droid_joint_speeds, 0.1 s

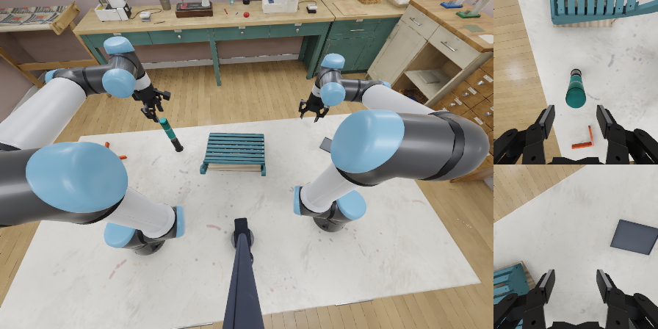R joints -15 -3 115 112 90 13, 518 -400 200, 1 0 -100, -46 -89 -1, 62. L joints -5 -2 102 100 90 77, 542 329 281, 0 0 -100, -99 14 0, 62. Camera -94 -7 847, 49 -6 -87, -11 -99 0

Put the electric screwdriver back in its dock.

done
